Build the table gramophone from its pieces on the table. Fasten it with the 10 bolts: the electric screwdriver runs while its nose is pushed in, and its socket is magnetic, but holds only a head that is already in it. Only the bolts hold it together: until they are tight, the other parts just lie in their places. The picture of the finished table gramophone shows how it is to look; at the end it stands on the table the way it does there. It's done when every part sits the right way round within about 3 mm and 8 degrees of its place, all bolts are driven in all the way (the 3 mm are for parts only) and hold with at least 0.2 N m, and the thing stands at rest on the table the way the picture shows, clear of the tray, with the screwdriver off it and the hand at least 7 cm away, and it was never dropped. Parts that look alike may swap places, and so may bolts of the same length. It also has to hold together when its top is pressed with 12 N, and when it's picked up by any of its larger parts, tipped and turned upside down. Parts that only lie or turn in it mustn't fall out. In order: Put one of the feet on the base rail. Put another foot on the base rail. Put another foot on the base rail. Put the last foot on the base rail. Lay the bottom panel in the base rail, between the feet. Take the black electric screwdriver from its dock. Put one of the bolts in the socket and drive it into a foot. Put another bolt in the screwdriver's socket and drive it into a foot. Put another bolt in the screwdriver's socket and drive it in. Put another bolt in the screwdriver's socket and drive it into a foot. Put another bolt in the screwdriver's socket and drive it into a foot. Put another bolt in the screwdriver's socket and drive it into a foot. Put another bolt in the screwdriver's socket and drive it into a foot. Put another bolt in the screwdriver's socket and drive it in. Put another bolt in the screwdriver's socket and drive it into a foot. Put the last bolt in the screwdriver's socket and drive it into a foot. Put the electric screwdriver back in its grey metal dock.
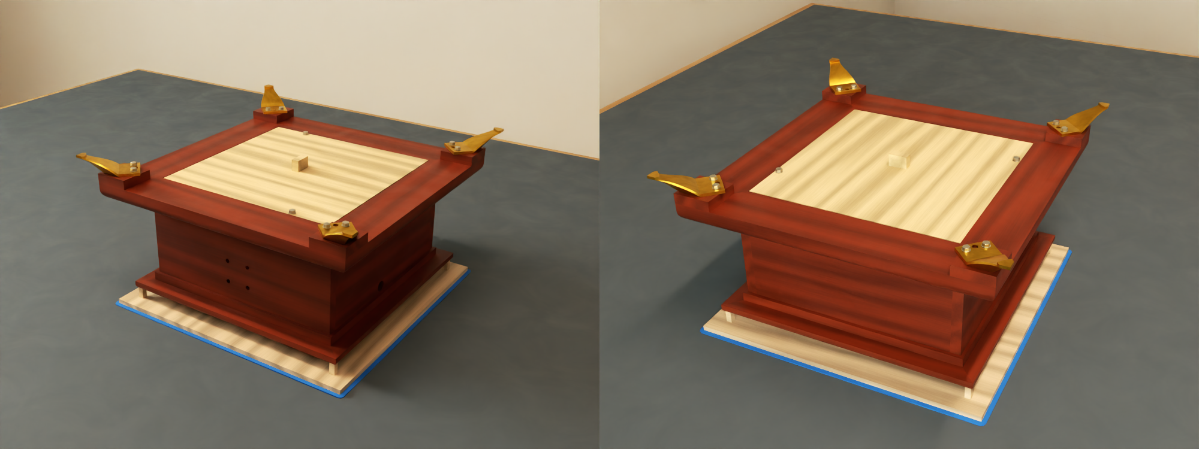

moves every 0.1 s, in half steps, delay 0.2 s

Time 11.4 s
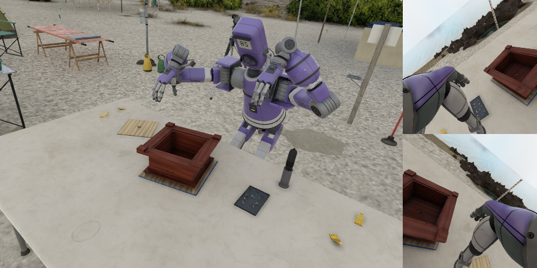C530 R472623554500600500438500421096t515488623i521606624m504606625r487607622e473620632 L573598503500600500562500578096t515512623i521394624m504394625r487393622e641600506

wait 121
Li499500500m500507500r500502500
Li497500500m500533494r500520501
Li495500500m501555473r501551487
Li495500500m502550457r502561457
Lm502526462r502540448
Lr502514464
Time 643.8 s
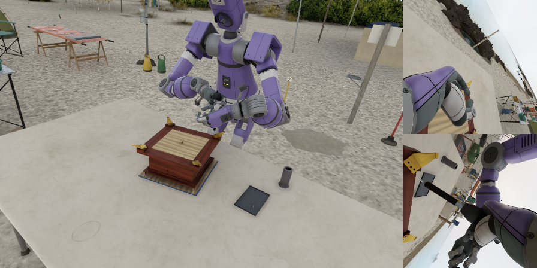C530 R527616501482513403598503482000t512551617i520532617m507541572r490539569e468630606 L511609486431517571559457568003t517466607i518440608m506457574r490460566e601624522

R503514502502498501500
hold
hold
hold
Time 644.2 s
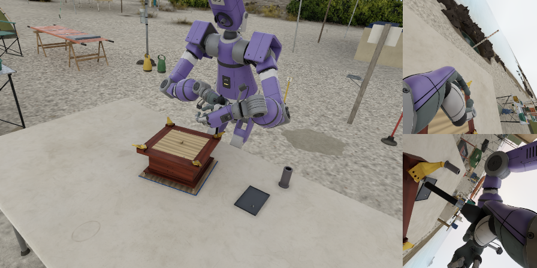C530 R531620502485510402599506486000t512551617i520532617m507541572r490539569e470631607 L511609486431517571559457568003t517466607i518440608m506457574r490460566e601624522

hold
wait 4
R502500501
R502504501
R502506501
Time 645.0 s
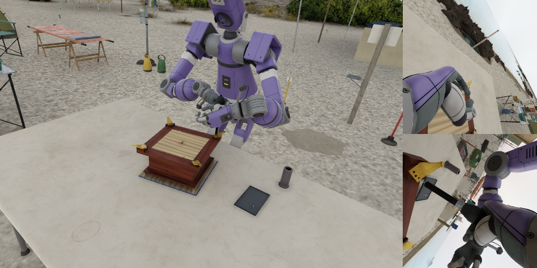C530 R531620502485511402599506486000t512551617i520532617m507541572r490539569e469631607 L511609486431517571559457568003t517466607i518440608m506457574r490460566e601624522

R502506501
R502506501
R500504500
R501506498
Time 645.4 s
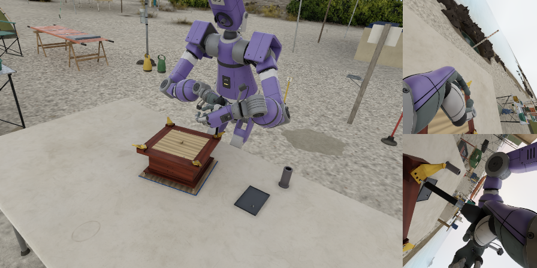C530 R532621502485511402599506486000t512551617i520532617m507541572r490539569e470632607 L511609486431517571559457568003t517466607i518440608m506457574r490460566e601624522

R501504498
R503502499
R502502501i502492495
R501502503
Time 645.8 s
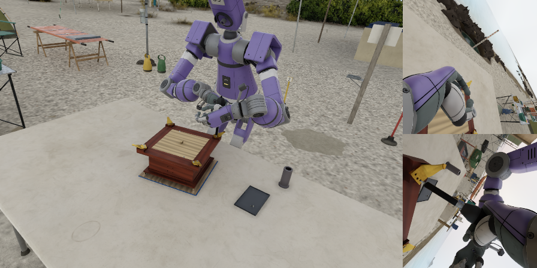C530 R532621502485511402599506486000t512551617i520532617m507541572r490539569e470631607 L511609486431517571559457568003t517466607i518440608m506457574r490460566e601624522

R498502503
Ri502490494
R497500501
R497500498
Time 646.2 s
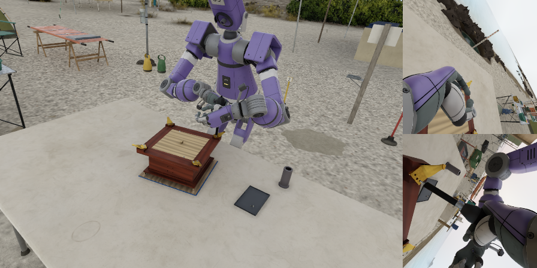C530 R532621502486511402599507486000t512551617i520533617m507541572r490539569e470631607 L511609486431517571559457568003t517466607i518440608m506457574r490460566e601624522

R499498497t517518490i503488491
R502498497i503487491
R504500498i502489493
R504502498i502491495
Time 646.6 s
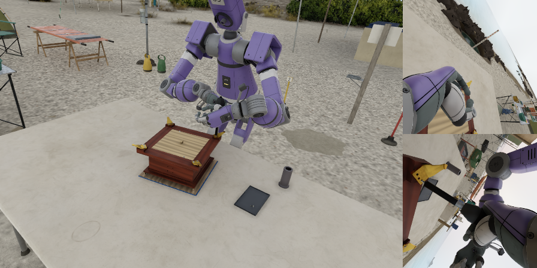C530 R531622502485511402599506486000t512551617i520534618m507541572r490538569e470632607 L511609486431517571559457568003t517466607i518440608m506457574r490460566e601624522

R503502502i502490493
R501502505t517518490i503487491
R499504506 L500500500
R497504505i502490494
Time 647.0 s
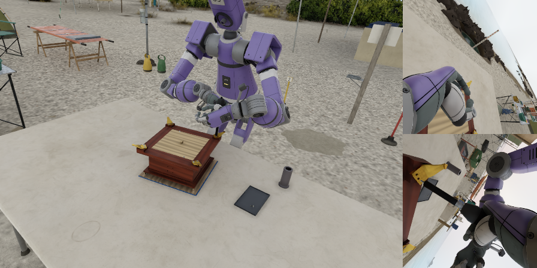C530 R532622501485511402599506486000t512551618i520534619m507541572r490539569e470632607 L511609486431517571559457568003t517466607i518440608m506457574r490460566e601624522

R496502502
R496502500
R496504495i503486490
R499504495
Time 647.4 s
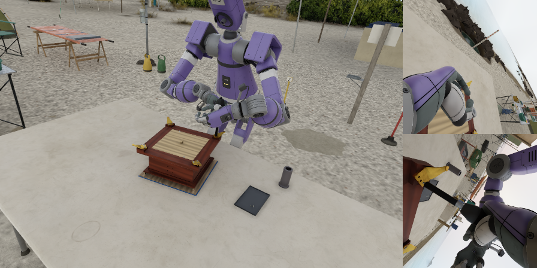C530 R532623502485510402599506486000t512551618i520534619m507541572r490538569e470632608 L511609486431517571559457568003t517466607i518440608m506457574r490460566e601624522

R503504499i502488492
Ri502491494
R502502501
Ri502489493
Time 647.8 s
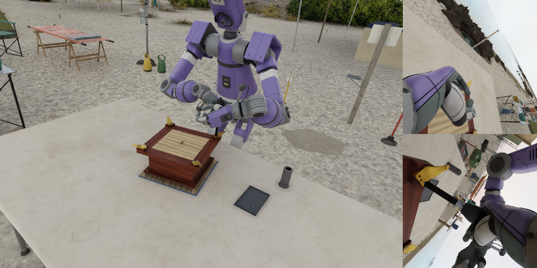C530 R532623502485511402599506486000t512551618i520532617m507541572r490538569e470632608 L511609486431517571559457568003t517466607i518440608m506457574r490460566e601624522

hold
R502502501500500500500
Ri503487491
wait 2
R500506500i502490493
R500510500
R500512500
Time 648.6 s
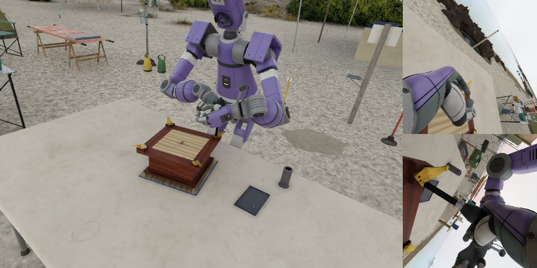C530 R532623502485511402599506486000t512551618i520532617m507541572r490538569e470632607 L511609486431517571559457568003t517466607i518440608m506457574r490460566e601624522

hold
R500510500
R500512500
hold
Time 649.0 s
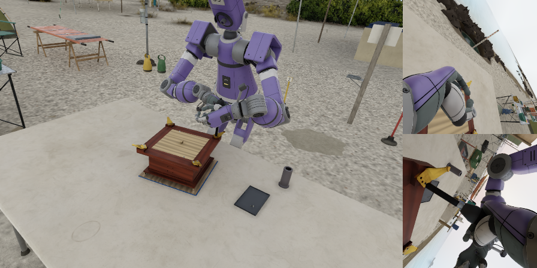C530 R532624502485512402599506486000t512551618i520532617m507541572r490538569e470632608 L511609486431517571559457568003t517466607i518440608m506457574r490460566e601624522

hold
R500508500
hold
hold
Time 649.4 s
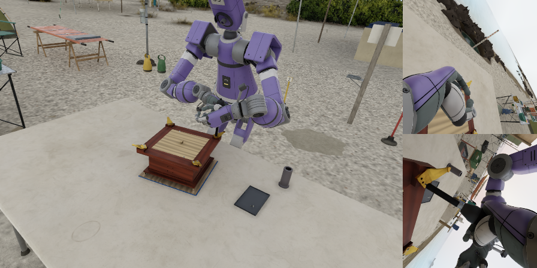C530 R532624502486512402599506486000t512551617i520532617m507541572r490538569e470632607 L511609486431517571559457568003t517466607i518440608m506457574r490460566e601624522

hold
hold
hold
hold
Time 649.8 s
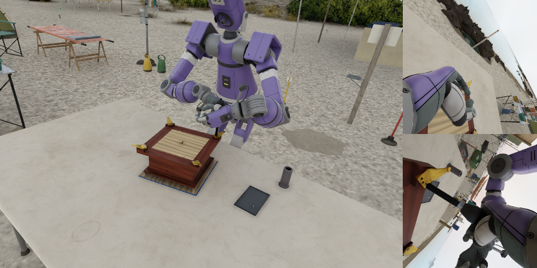C530 R532624502486512402599506486000t512551617i520532617m507541572r490538569e470632607 L511609486431517571559457568003t517466607i518440608m506457574r490460566e601624522

R501508503
hold
R500510500
R500508500
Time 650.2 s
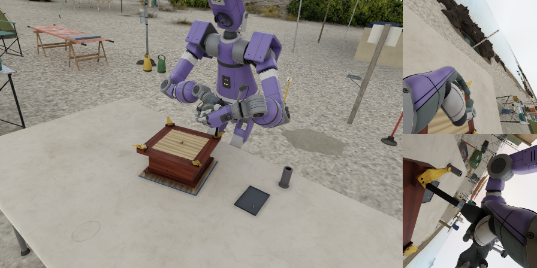C530 R532624502486512402599506486000t512551617i520532617m507541572r490538569e470632608 L511609486431517571559457568003t517466607i518440608m506457574r490460566e601624522

hold
R500508500
hold
hold
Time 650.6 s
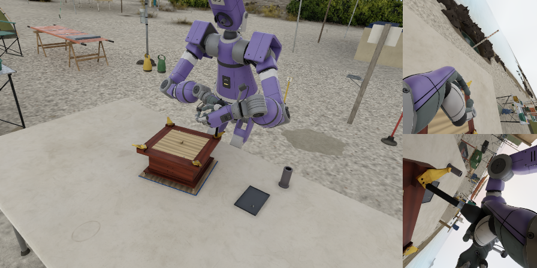C530 R532625502486512402599506486000t512551617i520532617m507541572r490538569e470632608 L511609486431517571559457568003t517466607i518440608m506457574r490460566e601624522

hold
hold
R500510500
hold
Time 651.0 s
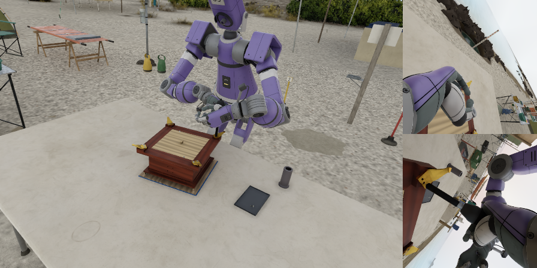C530 R532625502486512402599506486000t512551617i520532617m507541572r490538569e470632608 L511609486431517571559457568003t517466607i518440608m506457574r490460566e601624522

R499508502
hold
R500508500
hold
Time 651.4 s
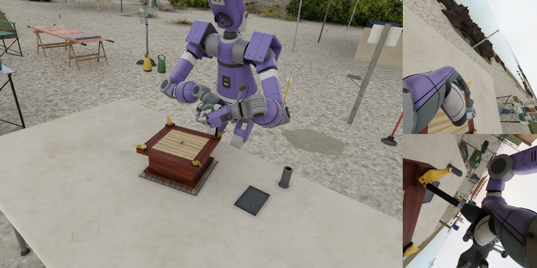C530 R532625502486512402599506486000t512551617i520532617m507541572r490538569e470632608 L511609486431517571559457568003t517466607i518440608m506457574r490460566e601624522

hold
hold
hold
R500510500
